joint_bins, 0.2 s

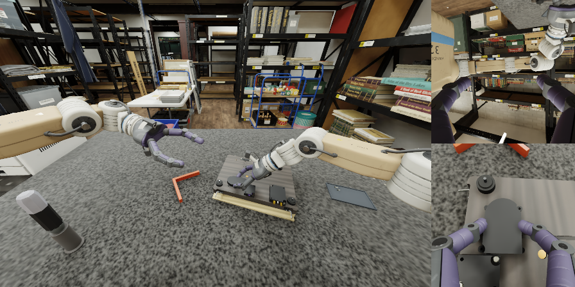R joints 93 27 -94 72 -47 17 159, 555 -93 833, 22 62 -75, 95 -32 1, 37, tips 0 -28 146, 0 26 145. L joints 108 36 -100 79 -13 69 -9, 426 64 1069, -33 -91 -26, 94 -35 0, 89, tips 0 53 146, 0 -52 147. Torso joints 376. Base. Head 0 31. Camera 127 0 1268, 86 0 -51, 0 -100 0

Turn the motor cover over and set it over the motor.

128 128 128 128 128 128 128 45 128 129 128 128 128 128 128 128 128 128 128 128 128 180 128 128 128 128 128 128 128 128 128 128 128 128
